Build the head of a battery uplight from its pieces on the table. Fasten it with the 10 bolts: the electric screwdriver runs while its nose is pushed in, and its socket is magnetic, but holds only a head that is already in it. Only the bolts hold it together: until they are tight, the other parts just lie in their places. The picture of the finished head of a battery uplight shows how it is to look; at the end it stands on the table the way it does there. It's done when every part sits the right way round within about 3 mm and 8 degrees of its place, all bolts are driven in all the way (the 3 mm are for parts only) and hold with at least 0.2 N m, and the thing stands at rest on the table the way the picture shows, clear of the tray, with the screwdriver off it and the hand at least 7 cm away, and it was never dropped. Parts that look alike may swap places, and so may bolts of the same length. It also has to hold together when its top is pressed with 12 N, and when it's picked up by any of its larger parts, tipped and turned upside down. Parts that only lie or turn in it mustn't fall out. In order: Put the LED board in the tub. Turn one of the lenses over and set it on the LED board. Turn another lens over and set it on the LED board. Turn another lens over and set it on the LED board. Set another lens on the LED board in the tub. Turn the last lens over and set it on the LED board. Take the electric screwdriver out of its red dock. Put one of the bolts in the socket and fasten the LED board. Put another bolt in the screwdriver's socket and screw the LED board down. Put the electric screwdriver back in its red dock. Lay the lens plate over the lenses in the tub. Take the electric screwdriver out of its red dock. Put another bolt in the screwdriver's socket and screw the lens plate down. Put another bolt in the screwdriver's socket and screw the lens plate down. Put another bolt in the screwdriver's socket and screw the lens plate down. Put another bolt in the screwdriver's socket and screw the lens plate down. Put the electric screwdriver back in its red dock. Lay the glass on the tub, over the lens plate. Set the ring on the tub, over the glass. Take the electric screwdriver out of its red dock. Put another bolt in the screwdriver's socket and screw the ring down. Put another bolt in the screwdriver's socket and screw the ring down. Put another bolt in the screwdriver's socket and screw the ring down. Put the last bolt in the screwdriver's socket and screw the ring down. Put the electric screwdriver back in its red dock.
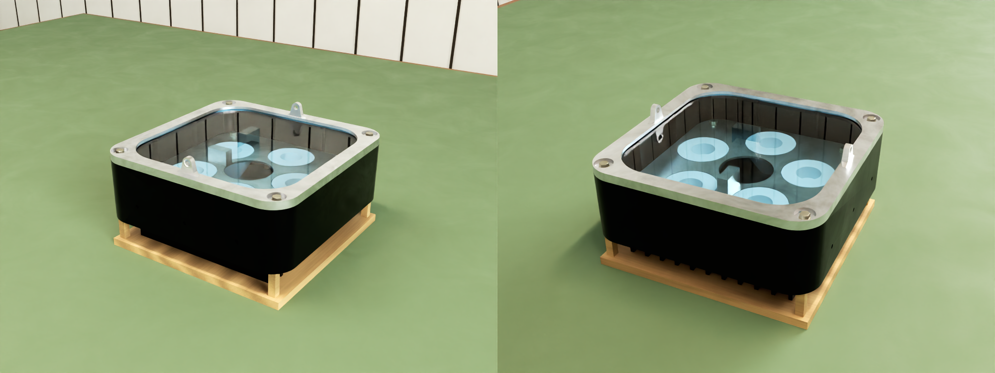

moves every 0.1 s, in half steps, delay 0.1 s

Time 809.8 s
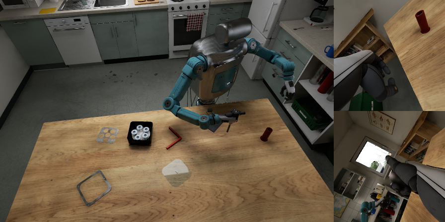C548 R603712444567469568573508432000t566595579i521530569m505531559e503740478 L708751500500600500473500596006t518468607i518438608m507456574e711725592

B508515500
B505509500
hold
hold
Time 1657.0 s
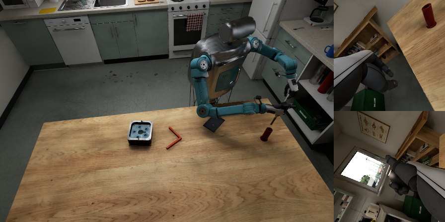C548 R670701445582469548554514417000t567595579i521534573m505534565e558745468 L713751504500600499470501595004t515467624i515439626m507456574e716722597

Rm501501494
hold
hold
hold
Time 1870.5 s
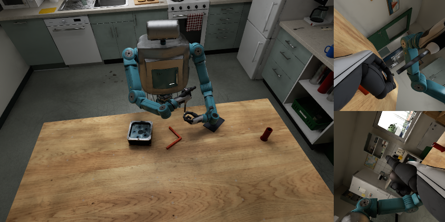C548 R525696478519470594598507482000t566595579i521531568m505531559e443728487 L521749465414479546546503589000t518459606i519447607m507455563e571754536

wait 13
Lt504485492
hold
hold
hold
Lt503486491
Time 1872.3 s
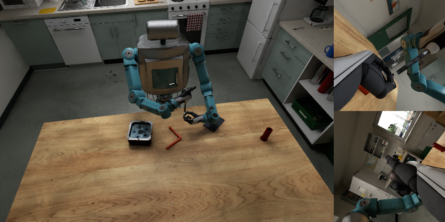C548 R525696478519470594598507482000t566595579i521531568m505531559e443728487 L521749465414479546546503589000t519459606i519447608m507455563e571754536

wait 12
Lt502486492
hold
hold
hold
hold
L500498500
L500496502500500498500
L501492502501500494500
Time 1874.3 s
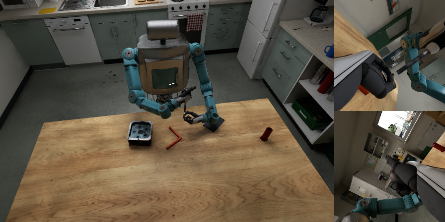C548 R525696478519470594598507482000t566595579i521531568m505531559e443728487 L521749465414479546546503589000t519459606i519447608m507455563e571754536

L501490502502502492500
L501490502501502494500
L501490502501500496500
L502494500
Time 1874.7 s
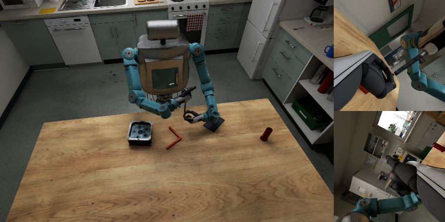C548 R525696478519470594598507482000t566595579i521531568m505531559e443728487 L522747466413482546547500588000t519459606i519447608m507455563e573754536

L500496500
L500498502
L498498501
L498500500
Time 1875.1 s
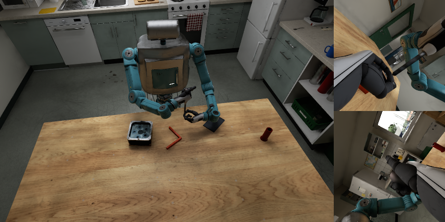C548 R525696478519470594598507482000t566595579i521531568m505531559e443728487 L522746466413483546547499588000t519459606i519447608m507455563e574754537

L499500498
Li504516486
L502500499
hold
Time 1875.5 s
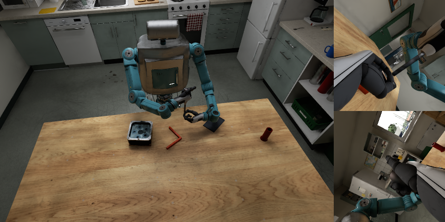C548 R525696478519470593598507482000t566595579i521531568m505531559e443728487 L522746466413483546547499588000t519459606i519447608m507455563e574754536

L504500501
L503500503
L501500504
L497500503
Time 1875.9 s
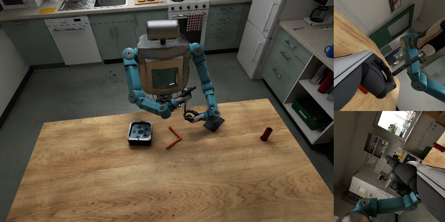C548 R525696478519470594598507482000t566595579i521531568m505531559e443728487 L522746466413483546547499588000t519459606i519447608m507455563e574754537

L496500501
L497500497
hold
L499500496
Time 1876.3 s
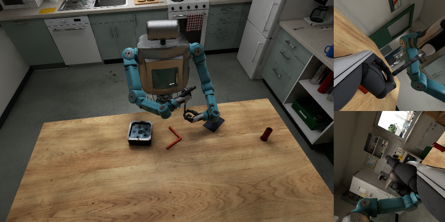C548 R525696478519470593598507482000t566595579i521531568m505531559e443728487 L522746466413483546547499588000t519459606i519447608m507455563e574754537

L500500498
L502500500
L504500501
hold
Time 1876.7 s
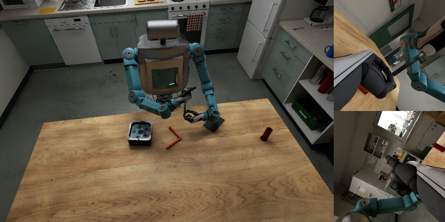C548 R525696478519470594598507482000t566595579i521531568m505531559e443728487 L522746466413483546547499588000t519459606i519447608m507455563e574754536

L500498500
hold
L500498500
R500500500
L500498500
hold
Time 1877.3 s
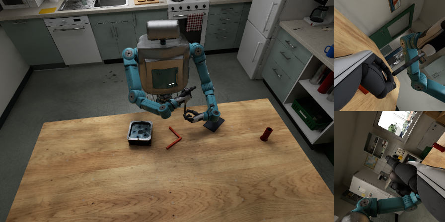C548 R525696478519470594598507482000t566595579i521531568m505531559e443728487 L522746466413483546547499588000t519459606i519447608m507455563e574754536

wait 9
Lt501488494i503514489
Lt500495498i501507496
Lt500501500i500499500
hold
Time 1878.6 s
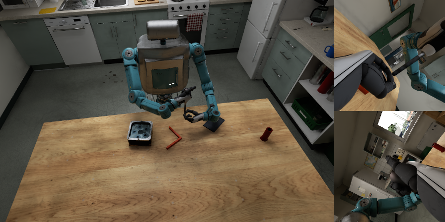C548 R525696478519471594598507482000t566595579i521531568m505531559e443728487 L522746466413483546547499588000t518459606i519447608m507455563e574754536

Lt501502500i500498500
Lt501503500i500497500
Lt501506501i500495500m500500501
Lt500508500i499495500m500501505
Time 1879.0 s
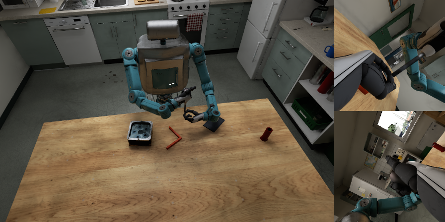C548 R525696478519470594598507482000t566595579i521531568m505531559e443728487 L522746466413483546547499588000t518461606i519444608m507455563e574754536

Li499496500m499500506
Lt499503500m499500506
Lm500500506
Li500499500m500500502
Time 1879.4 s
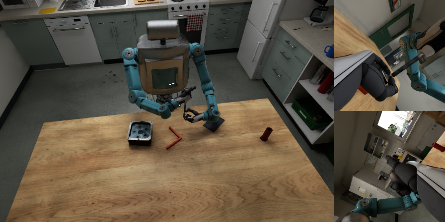C548 R525696478519470594598507482000t566595579i521531568m505531559e443728487 L522745466413483546547499588006t518468606i518439608m506456569e574754536

Lm500500502
Lm500500502
Lm500500502
L500504500
L500508502m500500501
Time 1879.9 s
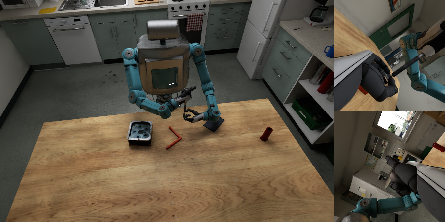C548 R525696478519470594598507482000t566595579i521531568m505531559e443728487 L522745466413483546547499588006t518468607i518438608m506456573e574754536

L498512501
L498514500
L500512500
L500510500
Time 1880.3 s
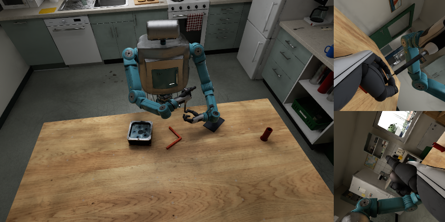C548 R525696478519470594598507482000t566595579i521531568m505531559e443728487 L522748466413482546547499588006t518468607i518438608m506456574e573754536

hold
hold
hold
hold
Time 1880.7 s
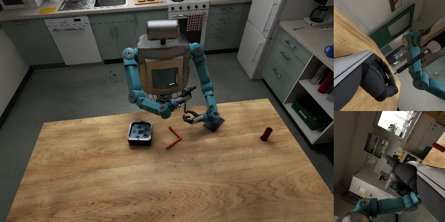C548 R525696478519470594598507482000t566595579i521531568m505531559e443728487 L522749466413483546547499588006t518468607i518438608m506456574e573754536

hold
hold
hold
hold
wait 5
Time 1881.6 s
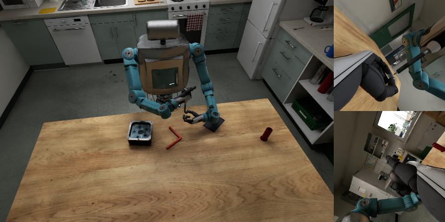C548 R525696478519470594598507482000t566595579i521531568m505531559e443728487 L522749466413483546547499588006t518468607i518438608m506456574e573754536

hold
hold
hold
hold
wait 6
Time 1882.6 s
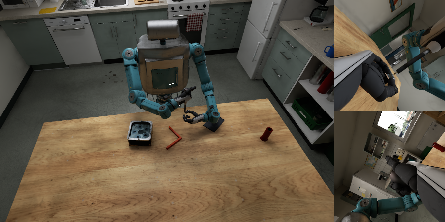C548 R525696478519470594598507482000t566595579i521531568m505531559e443728487 L522749466413483546547499588006t518468607i518438608m506456574e573754536

hold
hold
hold
hold
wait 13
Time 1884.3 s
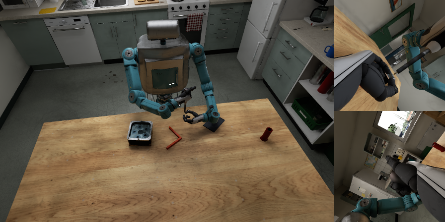C548 R525696478519470594598507482000t566595579i521531568m505531559e443728487 L522749466413483546547499588006t518468607i518438608m506456574e573754536

hold
hold
hold
hold
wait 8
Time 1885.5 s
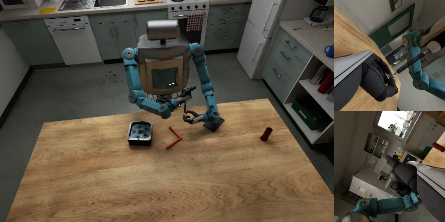C548 R525696478519470594598507482000t566595579i521531568m505531559e443728487 L522749466413483546547499588006t518468607i518438608m506456574e573754536

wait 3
R500492500 L502504500
R500482500 L502506500
R498472500 L502510500
R494466500498502500500 L503516503499500498500
R474472497498512500500 L514512502493498486500
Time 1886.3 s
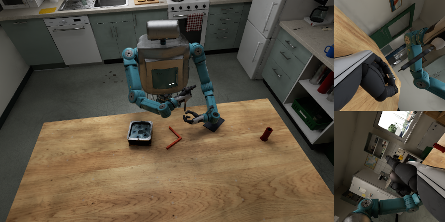C548 R525693478519470594598507482000t566595579i521531568m505531559e443727486 L522751466413483546547499588006t518468607i518438608m506456574e573754536

R450486495500526500500 L529504501486494474500
R420498492500540500500e382546524 L543494503481492462500
R399500491498550501500 L552490505479490453500
R391502491498554501500 L558488507478488449500
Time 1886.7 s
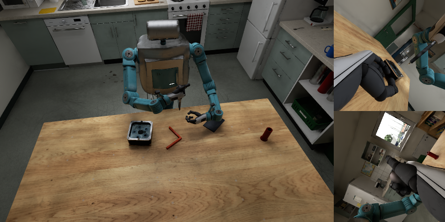C548 R515689477536470589593507464000t566595579i521531568m505531559e427732489 L528753466410503543543499590006t518468607i518438608m506456574e579752538

R390504493498554500500 L558488507479488447500
R394504494498554500500 L558488507479490447500
R396502494498554500500 L556488506479490445500
R396502494500554500500e377480592 L554490506481488446500
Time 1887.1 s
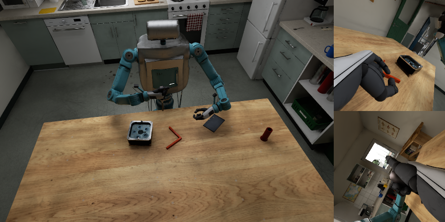C548 R493690474569472566570507429000t566595579i521531568m505531559e397738503 L541752467416544532535499594006t518468607i518438608m506456574e593746544

R398502495500552502500 L554492506483488446500
R404510496498544501500 L552492507485490445500
R412524498498534500500 L551490509485490445500
R415540495500520500500 L552490507485488445500
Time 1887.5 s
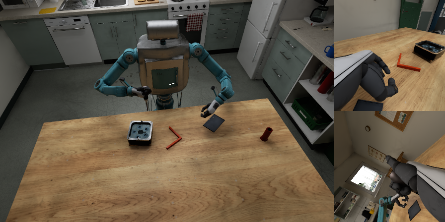C548 R472692472590473535538507408000t566595579i521531568m505532559e373732525 L553751468440578517527500596006t518468607i518438608m506456574e605737549

R416550489 L552492505488488443500
R419558487 L548494504490490444500
R422558488 L545494503491490448500
R437556490 L536496503494492459500
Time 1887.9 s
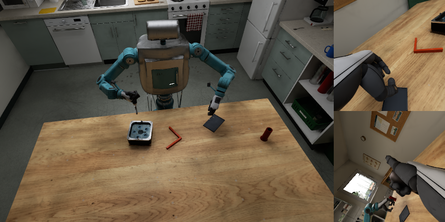C548 R454702470593473526529507405000t566595579i521531568m505532559e373738542 L566750468477597504518500598006t518468607i518438608m506456574e612728551

R457552491 L526498503497494472500
R477542494 L514500502498496485500
R492528498 L506500501
R500516500 L502502500500500498500
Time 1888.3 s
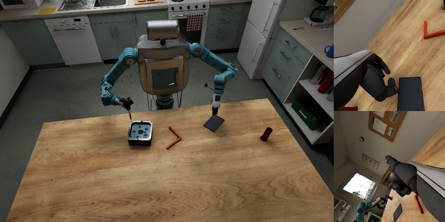C548 R444713469592473527530507405000t566595579i521531568m505532559e377743547 L573750468499600499513501599006t518468607i518438608m506456574e613725551

L500500500
hold
hold
hold
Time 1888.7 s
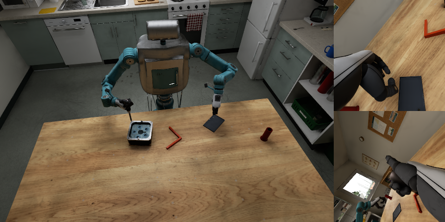C548 R444715469592473527530507405000t566595579i521531568m505532559e378744547 L573750469500600500513500599006t518468607i518438608m506456574e613725551

hold
hold
hold
hold
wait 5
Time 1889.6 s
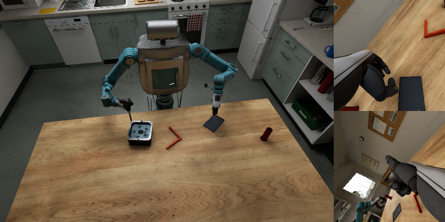C548 R444715469592473527530507405000t566595579i521531568m505532559e378744547 L573750469500600500513500599006t518468607i518438608m506456574e613725551

hold
hold
hold
hold
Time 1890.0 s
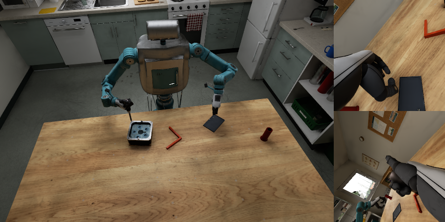C548 R444715469592473527530507405000t566595579i521531568m505532559e378744547 L573750469500600500513500599006t518468607i518438608m506456574e613725551

hold
hold
hold
hold
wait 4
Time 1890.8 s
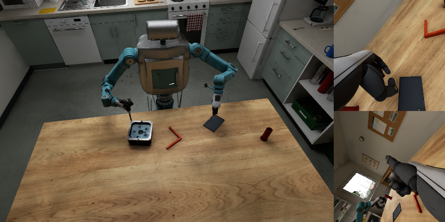C548 R444715469592473527530507405000t566595579i521531568m505532559e378744547 L573750469500600500513500599006t518468607i518438608m506456574e613725551

hold
hold
hold
hold
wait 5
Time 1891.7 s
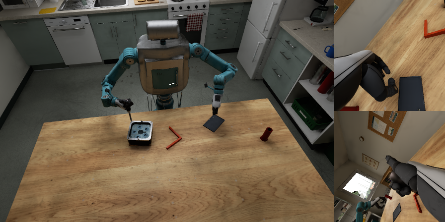C548 R444715469592473527530507405000t566595579i521531568m505532559e378744547 L573750469500600500513500599006t518468607i518438608m506456574e613725551

hold
hold
hold
hold
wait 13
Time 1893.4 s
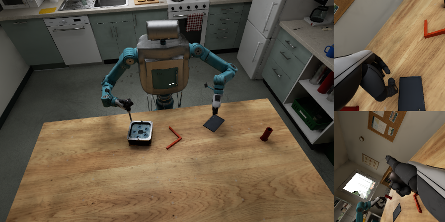C548 R444715469592473527530507405000t566595579i521531568m505532559e378744547 L573750469500600500513500599006t518468607i518438608m506456574e613725551

hold
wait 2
R502500499
R505504497
R505504495
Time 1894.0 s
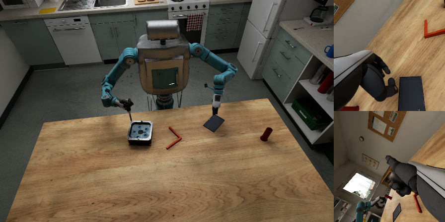C548 R444715469592473527530507405000t566595579i521531568m505532559e378744547 L573750469500600500513500599006t518468607i518438608m506456574e613725551

R503504495
hold
hold
hold
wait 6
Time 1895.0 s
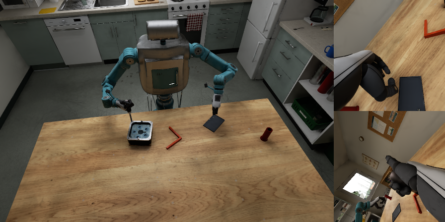C548 R445716468592473527530507405000t566595579i521531568m505532559e379745546 L573750469500600500513500599006t518468607i518438608m506456574e613725551

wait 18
R502500500
R502502500
hold
R500502500
hold
R501500502
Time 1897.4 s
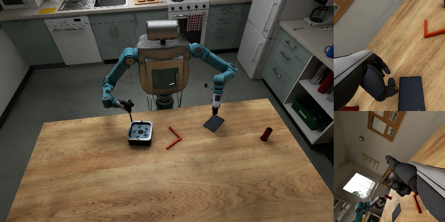C548 R445716468592473527530507405000t566595579i521531568m505532559e379745546 L573750469500600500513500599006t518468607i518438608m506456574e613725551

hold
R500502500
R498502500
R499500498
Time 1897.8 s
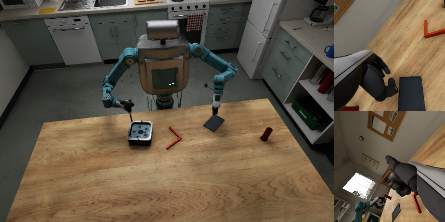C548 R445717468592473527530507405000t566595579i521531568m505532559e379745547 L573750469500600500513500599006t518468607i518438608m506456574e613725551

R500498498 L500500500
R504498499
hold
R500500502
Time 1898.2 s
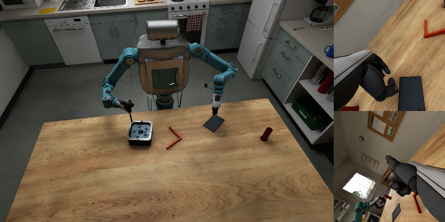C548 R445717468592473527530507405000t566595579i521531568m505532559e379745546 L573750469500600500513500599006t518468607i518438608m506456574e613725551

hold
hold
R500502500
hold
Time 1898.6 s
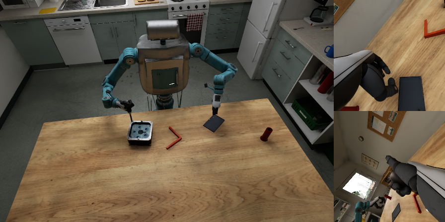C548 R445717468592473527530507405000t566595579i521531568m505532559e379745547 L573750469500600500513500599006t518468607i518438608m506456574e613725551

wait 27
R500500500
R500502500
hold
R500502500
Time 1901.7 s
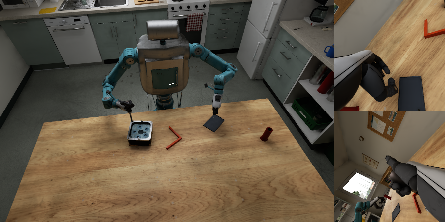C548 R445717468592473527530507405000t566595579i521531568m505532559e379745547 L573750469500600500513500599006t518468607i518438608m506456574e613725551

hold
hold
R502502500
hold
hold
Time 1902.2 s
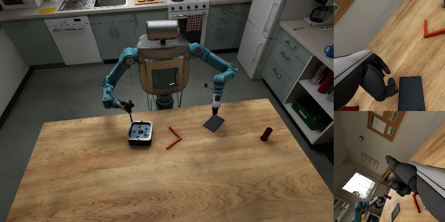C548 R445718468592473527530507405000t566595579i521531568m505532559e380745547 L573750469500600500513500599006t518468607i518438608m506456574e613725551

hold
R498502500
hold
R499502498
hold
R500502498
hold
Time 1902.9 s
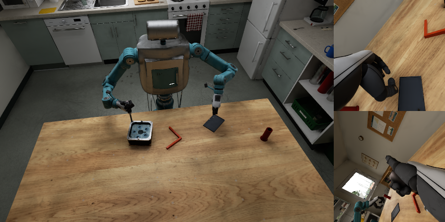C548 R445718468592474527530507405000t566595579i521531568m505532559e379745547 L573750469500600500513500599006t518468607i518438608m506456574e613725551

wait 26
R498500500
R498498501
R500496502
hold
R500498500
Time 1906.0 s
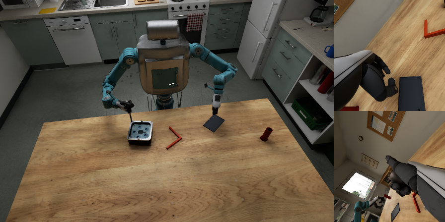C548 R445718468592473527530507405000t566595579i521531568m505532559e379745547 L573750469500600500513500599006t518468607i518438608m506456574e613725551

hold
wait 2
R500500502
hold
R500498500
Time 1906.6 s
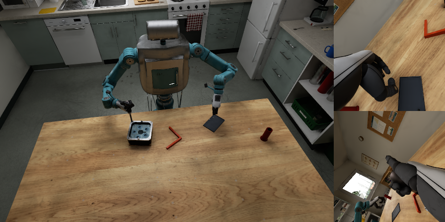C548 R445718468592473527530507405000t566595579i521531568m505532559e380745547 L573750469500600500513500599006t518468607i518438608m506456574e613725551

R500498498
R500500498
hold
R500500502
hold
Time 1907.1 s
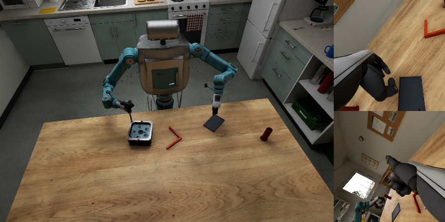C548 R445718468592473527530507405000t566595579i521531568m505532559e380745547 L573750469500600500513500599006t518468607i518438608m506456574e613725551

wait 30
R500500500
hold
hold
R500498498
hold
R502500500e496494501
